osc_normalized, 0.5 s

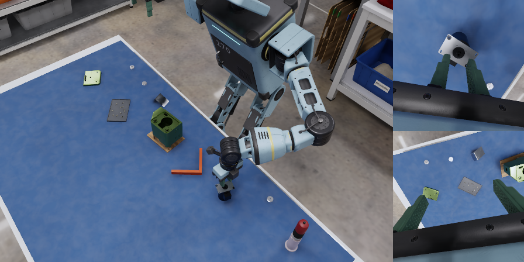R 341 -327 479, 0 0 -100, 0 100 0, 110. L 470 392 124, 0 0 -100, -100 2 0, 28. Base. Camera 1017 871 1329, -40 -48 -78, -78 63 1

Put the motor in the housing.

[0.000, 0.000, 0.000, 0.000, 0.000, 0.000, -1.00, -0.005, -0.006, -0.047, 0.000, -0.001, 0.007, 0.53, 0.000, 0.000, 0.000]
